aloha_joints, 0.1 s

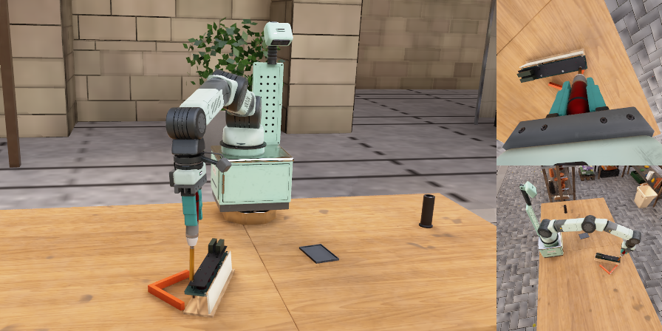R joints 18 66 -15 37 18 79 86, 627 -270 240, 3 7 -100, 92 -40 -1, 30. Camera 1821 -398 693, -94 20 -26, 20 98 3
[0.312, 1.152, -0.260, 0.653, 0.321, 1.371, 1.492, 0.32]

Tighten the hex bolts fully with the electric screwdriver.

[0.313, 1.164, -0.253, 0.671, 0.329, 1.344, 1.485, 0.00]
